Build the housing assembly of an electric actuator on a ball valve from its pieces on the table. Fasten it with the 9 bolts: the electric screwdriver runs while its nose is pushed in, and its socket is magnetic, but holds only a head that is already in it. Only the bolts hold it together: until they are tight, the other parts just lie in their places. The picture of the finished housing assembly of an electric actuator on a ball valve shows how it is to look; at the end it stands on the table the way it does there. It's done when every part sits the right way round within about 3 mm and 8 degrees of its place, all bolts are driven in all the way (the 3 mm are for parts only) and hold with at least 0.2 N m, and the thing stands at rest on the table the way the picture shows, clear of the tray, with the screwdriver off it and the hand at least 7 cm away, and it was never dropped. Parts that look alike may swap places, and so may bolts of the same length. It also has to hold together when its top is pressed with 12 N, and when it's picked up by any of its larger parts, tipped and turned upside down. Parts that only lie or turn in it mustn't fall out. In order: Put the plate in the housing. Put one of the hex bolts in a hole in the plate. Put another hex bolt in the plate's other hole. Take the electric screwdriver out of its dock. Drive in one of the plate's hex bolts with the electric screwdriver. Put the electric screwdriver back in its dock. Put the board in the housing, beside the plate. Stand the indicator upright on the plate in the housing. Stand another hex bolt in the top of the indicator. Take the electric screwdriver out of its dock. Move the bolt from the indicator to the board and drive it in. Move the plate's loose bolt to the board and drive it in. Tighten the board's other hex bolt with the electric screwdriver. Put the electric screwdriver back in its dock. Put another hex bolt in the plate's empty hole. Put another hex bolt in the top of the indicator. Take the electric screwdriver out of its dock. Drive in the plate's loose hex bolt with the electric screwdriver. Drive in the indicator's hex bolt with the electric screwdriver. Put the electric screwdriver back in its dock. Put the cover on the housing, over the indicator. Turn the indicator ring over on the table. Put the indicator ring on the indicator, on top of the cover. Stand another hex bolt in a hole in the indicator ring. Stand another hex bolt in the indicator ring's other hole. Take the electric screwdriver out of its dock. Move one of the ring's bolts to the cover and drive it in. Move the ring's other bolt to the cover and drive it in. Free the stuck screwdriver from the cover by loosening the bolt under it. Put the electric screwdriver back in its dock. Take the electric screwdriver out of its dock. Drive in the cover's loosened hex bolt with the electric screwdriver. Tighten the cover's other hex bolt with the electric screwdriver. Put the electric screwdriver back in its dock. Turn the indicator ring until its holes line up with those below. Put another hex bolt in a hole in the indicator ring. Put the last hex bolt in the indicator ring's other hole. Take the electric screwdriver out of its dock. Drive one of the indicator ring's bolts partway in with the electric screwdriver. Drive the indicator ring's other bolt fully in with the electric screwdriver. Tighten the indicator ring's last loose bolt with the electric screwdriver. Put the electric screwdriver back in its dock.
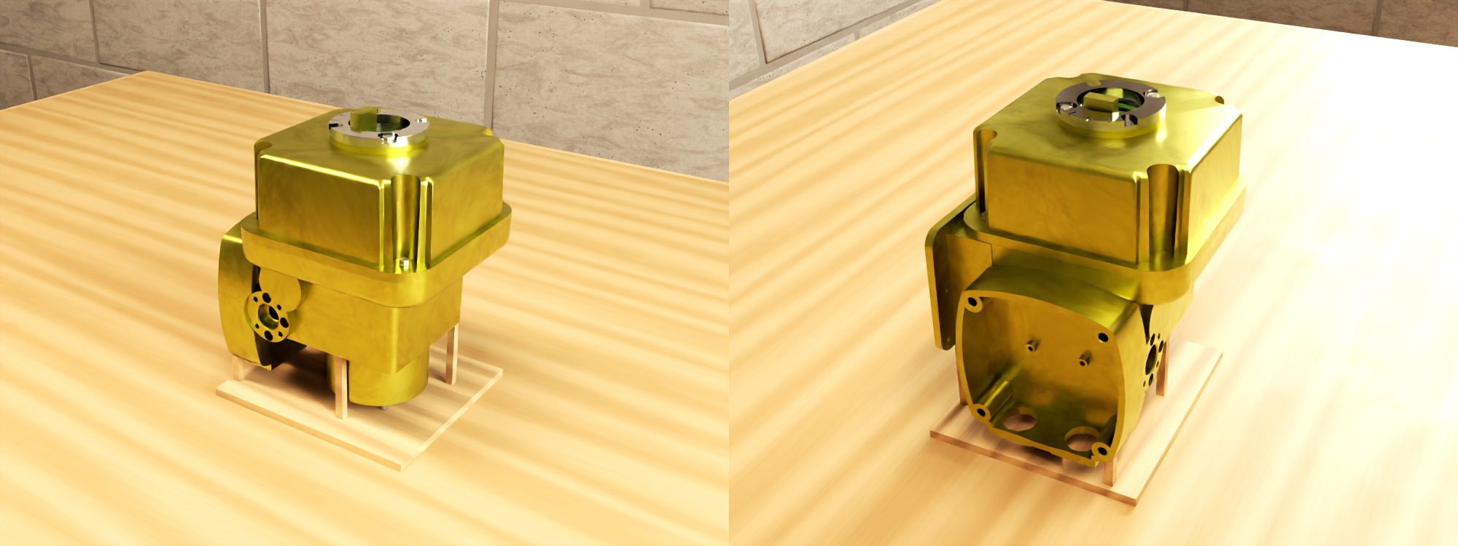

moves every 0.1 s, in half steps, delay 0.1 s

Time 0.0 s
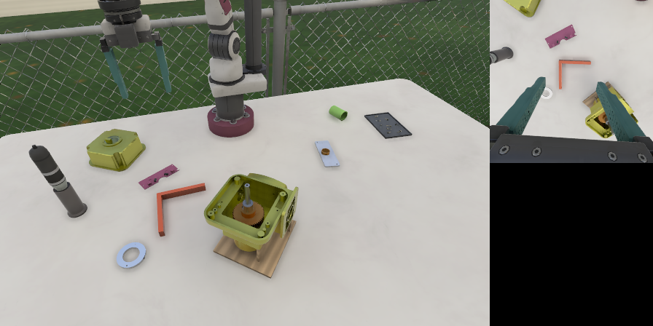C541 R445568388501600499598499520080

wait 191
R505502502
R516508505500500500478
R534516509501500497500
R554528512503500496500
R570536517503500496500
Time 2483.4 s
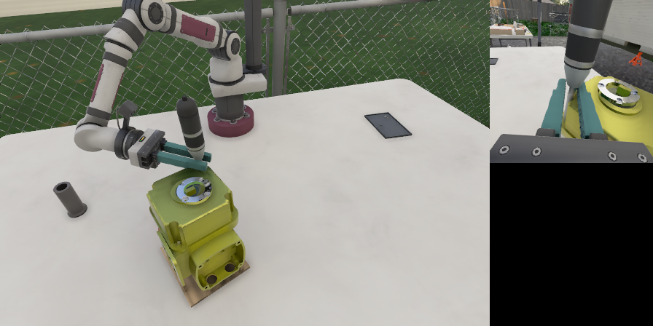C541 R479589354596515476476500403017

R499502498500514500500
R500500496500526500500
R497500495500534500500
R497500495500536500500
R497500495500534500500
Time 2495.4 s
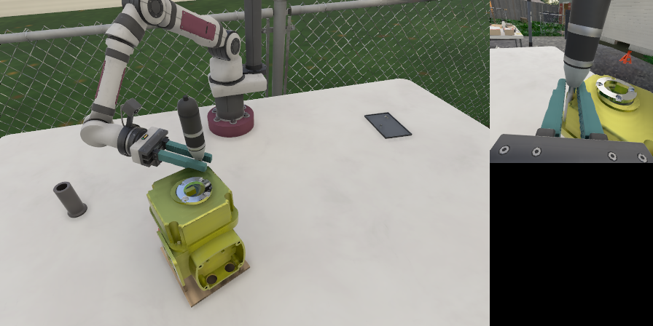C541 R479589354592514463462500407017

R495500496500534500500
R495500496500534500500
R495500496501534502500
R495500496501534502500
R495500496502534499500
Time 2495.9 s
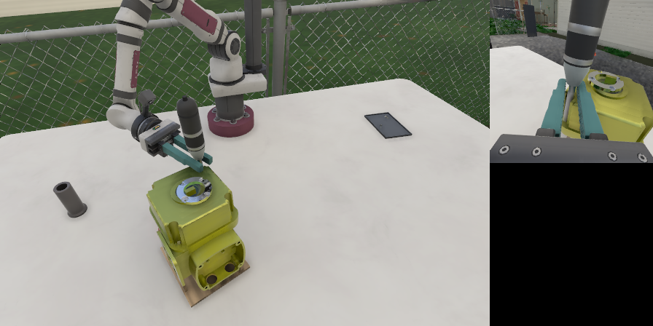C541 R478589353575515436435500424017

R496502497500532500500
R496500497500532500500
R498500496500534500500
R498500496500534500500
R496500497500534500500
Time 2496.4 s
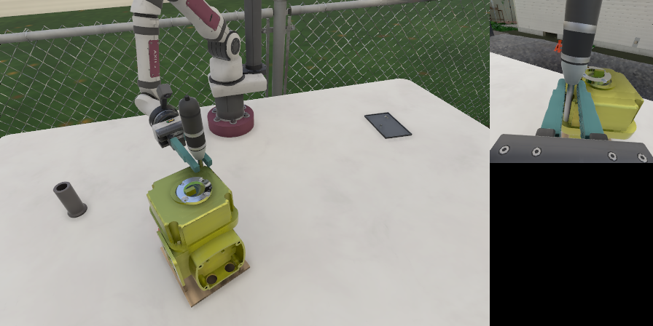C541 R476590352552515416415500447017

R495500498500534500500
R496500500500534500500
R496500500500526500500
hold
hold
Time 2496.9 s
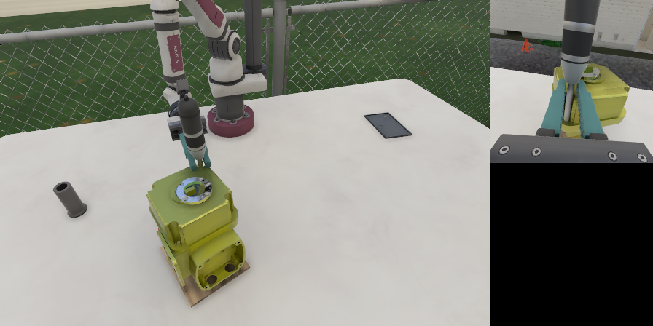C541 R475590352531515406405500469017

R502500499500500500500
hold
hold
hold
hold
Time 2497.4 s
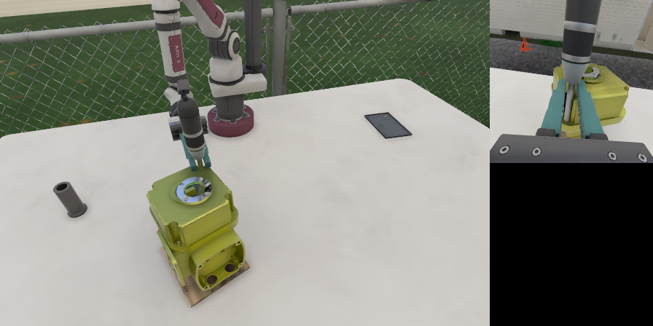C541 R475590352530515406405500469017

hold
hold
hold
hold
R502500499500500500483
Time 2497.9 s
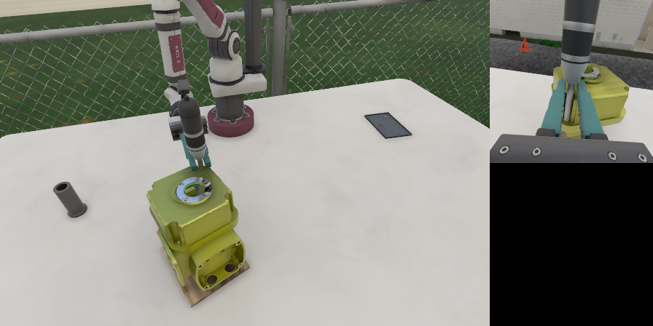C541 R475590352531515406405500469017

hold
hold
hold
hold
hold
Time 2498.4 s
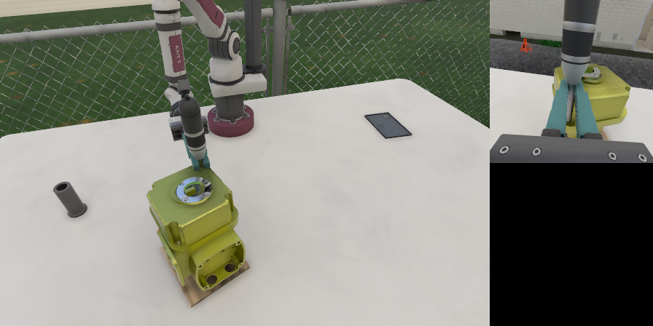C541 R476590352531515406405501469009

hold
hold
hold
hold
R499500498
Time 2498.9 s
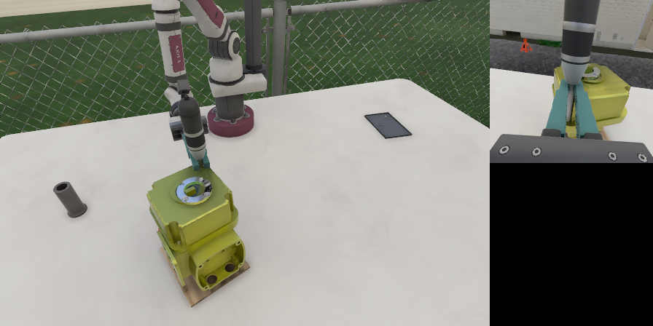C541 R476590352531515406405501469009

hold
R499500498499498503500
R500498500498492501500
R502498499498490501500
R501498497499490503500
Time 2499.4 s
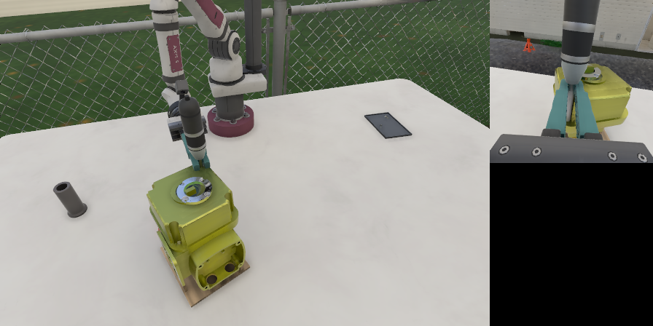C541 R476590352535515408406501465009

R499498498499488503500
R500498500498488501500
R500500500498490501500
R501500497499490503500
R502500499499488503500
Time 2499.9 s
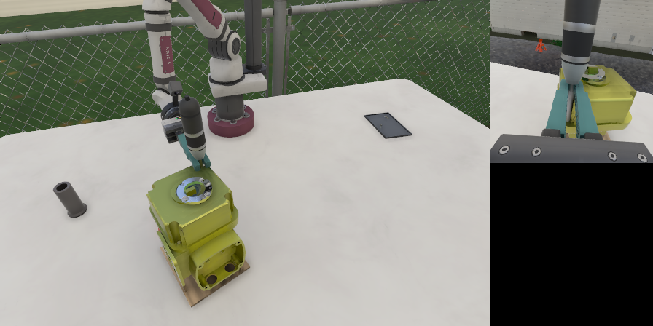C541 R476590352545515412411501455009

R500500500498490501500
R500498500498490501500
R500498500498488501500
R502498499498488501500
R501498497499488503500
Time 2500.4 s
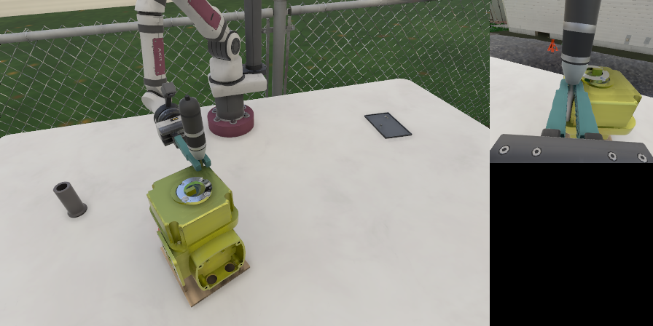C541 R477590352554515417416502445010

R501498497497490504500
R500498500496490502500
R500498500498490501500
R500498500498488501500
R500498500498488501500
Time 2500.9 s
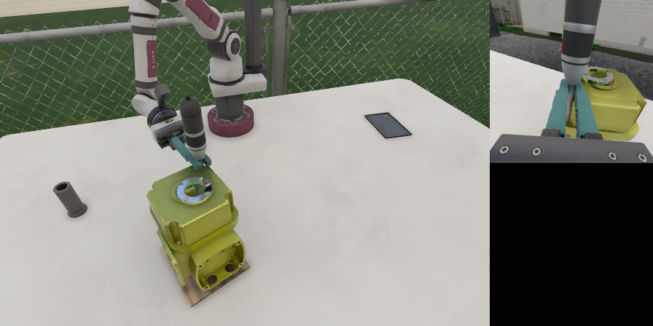C541 R477590352562515423422501437010

R502498499498490501500
R502498499496490502500
R502498499496488502500
R500500500498488501500
R500500500496490502500
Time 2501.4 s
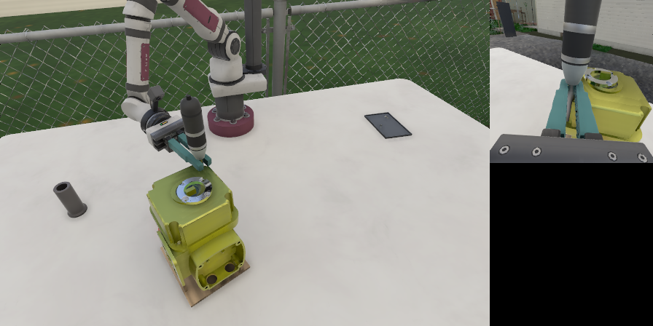C541 R478590353570515430429502429010

R500500500496488502500
R502500499499488503500
R502500499498490501500
R502500499496490502500
R502500499496490502500
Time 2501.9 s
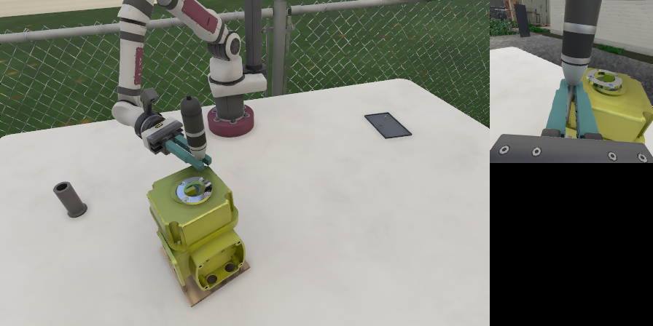C541 R478589353577515438437502422010

R503500501496488502500
R501500502496488502500
R502500499498488501500
R502500499498488501500
R502500499496490502500
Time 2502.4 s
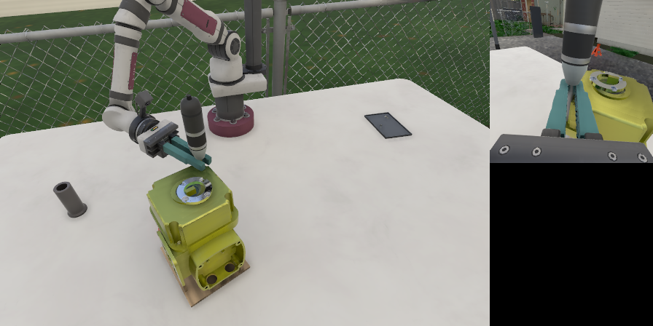C541 R478589353583515447446502416010

R502500499496490502500
R502500499496488502500
R502500499496488502500
R503500501496488502500
R502500499496490502500
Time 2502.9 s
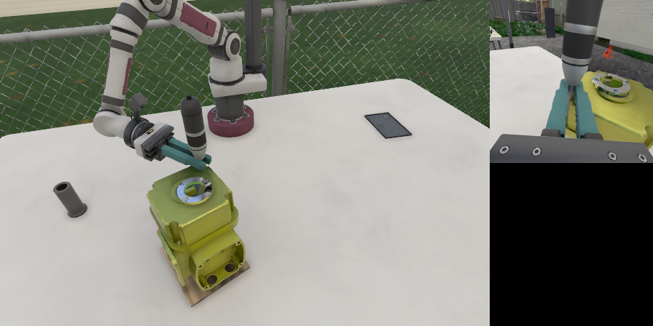C541 R478589354588515456455501411010

R502500499496490502500
R502500499496488502500
R502500499496488502500
R502500499496490502500
R502500499496490500500
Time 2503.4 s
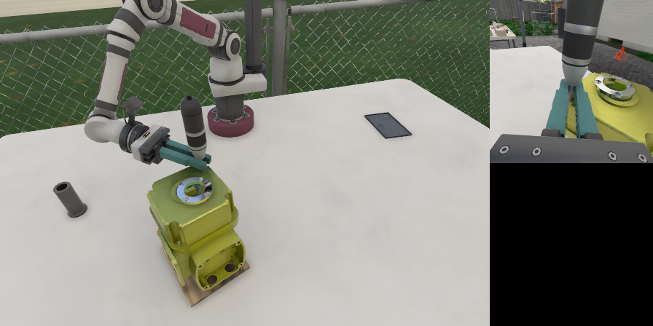C541 R479589354593515465465502406010

R504500500496488500500
R504500500496488500500
R502500499496490500500
R502500499496490500500
R502500499496492502500
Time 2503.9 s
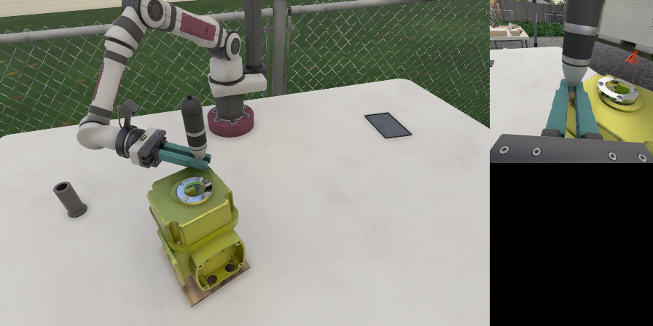C541 R479589355596515475474502403010

hold
hold
hold
hold
hold
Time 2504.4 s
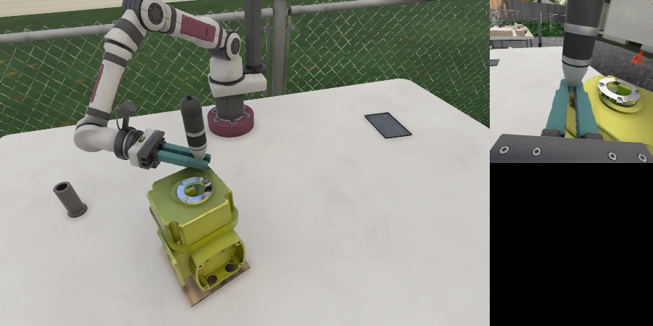C541 R479589355596515477476502403010

hold
hold
hold
R502500499496500500514
R502500499496500500507
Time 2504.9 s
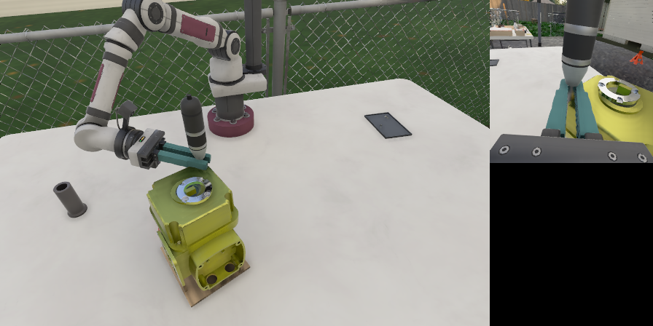C541 R479589355596515476476502403010

hold
hold
hold
hold
hold
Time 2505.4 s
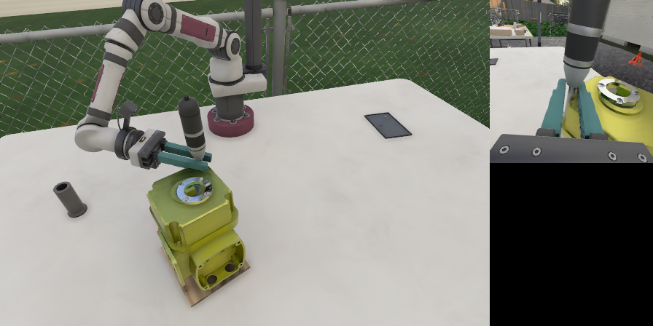C541 R479589354596515476476500403017

hold
hold
hold
R499500498500508500500
R500502496500522500500
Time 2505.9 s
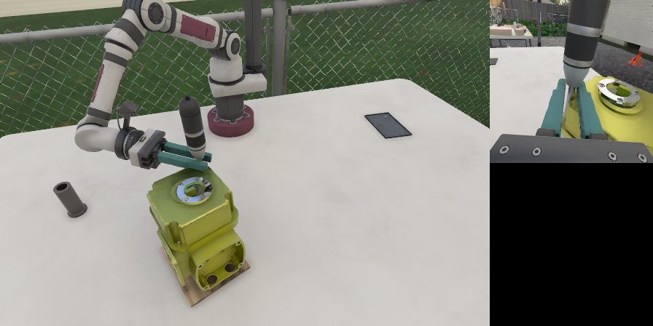C541 R479589354596515474474500403017

R500502496500530500500
R497500495500534500500
R495500496500534500500
R495500496500534500500
R496500497501534502500
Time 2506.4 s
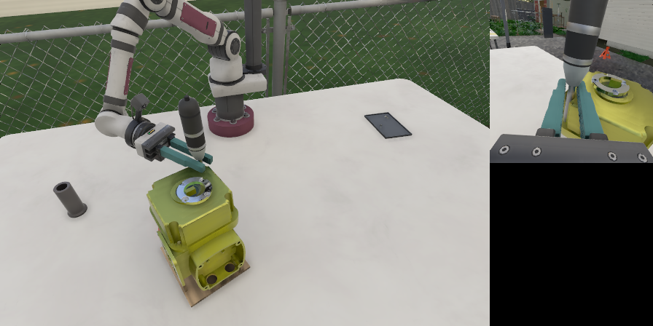C541 R478590353583514447446500416017

R496500497501534502500
R496500497500534500500
R498500496500534500500
R496500497500534500500
R496500497500534500500
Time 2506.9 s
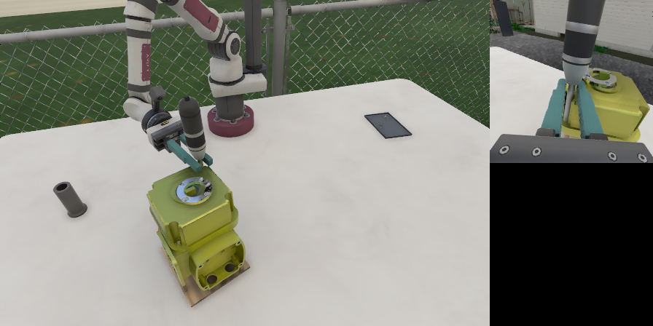C541 R477590352563515423423500437017

R496500497500534500500
R495500496500534500500
R496500497500534500500
R495500498500534500500
R495500498500526500500
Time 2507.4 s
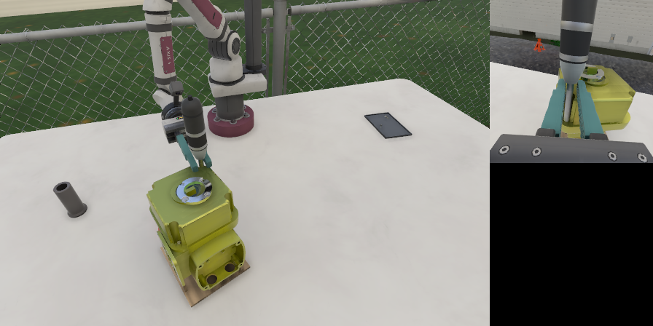C541 R476590352536515408407500464017

R497500499500514500500
hold
hold
hold
hold
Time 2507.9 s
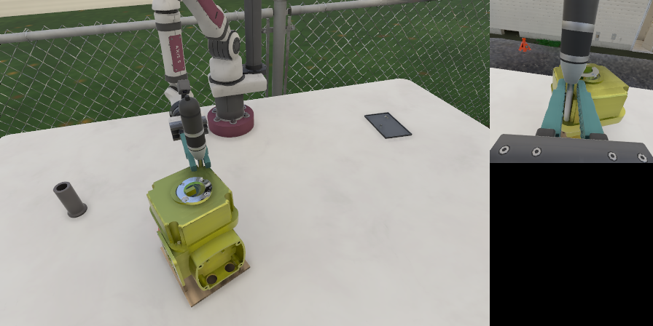C541 R475590352530515406405500470017

hold
hold
hold
hold
hold
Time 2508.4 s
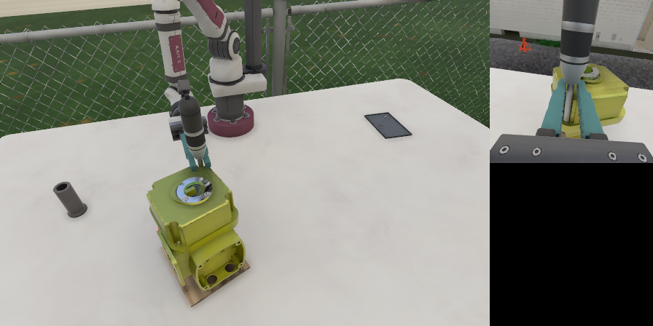C541 R475590352530515406405500469017

R502500499
R504498498502500499483
hold
R499498498500500500500
R499500498
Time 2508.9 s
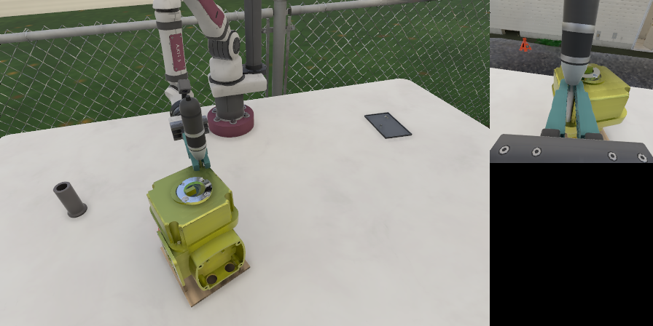C541 R476590351530515406405501469010

hold
hold
hold
hold
hold
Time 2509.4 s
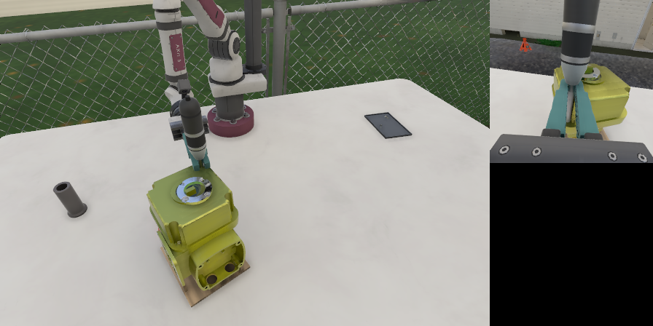C541 R476590351531515406405501469010

hold
hold
hold
R500500500498498501500
R500500500498494501500
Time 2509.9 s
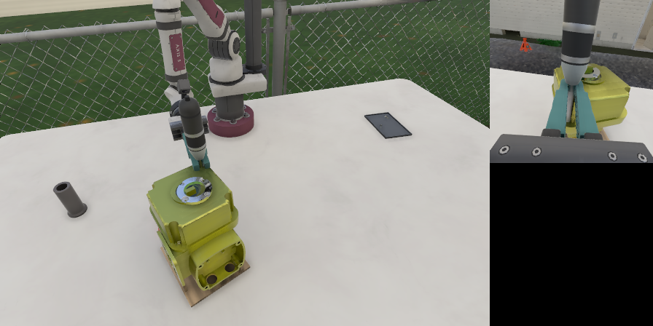C541 R476590351531515406405501469009

R502500499498490501500
R502500499498490501500
R502500499498490501500
R502500499499488503500
R502500499499490503500
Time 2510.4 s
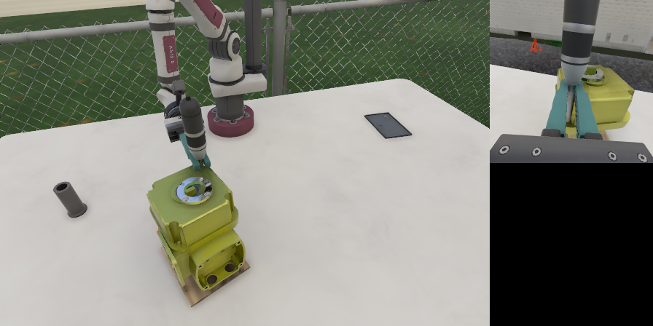C541 R476589352540515410409501459010

R500500500498490501500
R502500499498490501500
R502500499498488501500
R502500499498488501500
R502500499500488500500
